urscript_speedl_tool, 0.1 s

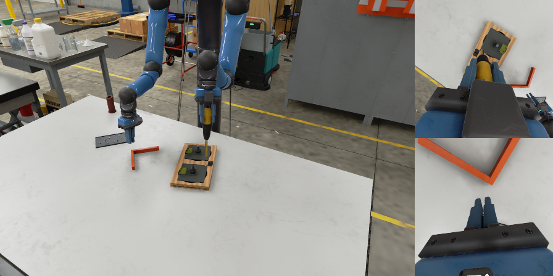R -366 742 1097, -6 99 -14, -56 -15 -81, 7. L 3 538 944, 0 96 -27, -99 -5 -15, 31. Base. Camera 791, 0 55 83, 100 -1 0

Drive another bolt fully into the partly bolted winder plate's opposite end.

speedl(in_tool([-0.221, 0.035, 0.023, 0.20, -0.58, 0.01]), a=5) # right
rq_move(231) # right
speedl(in_tool([0.000, 0.000, 0.000, 0.00, 0.00, 0.00]), a=5) # left
rq_move(255) # left
set_base([0.000, 0.000, 0.00])
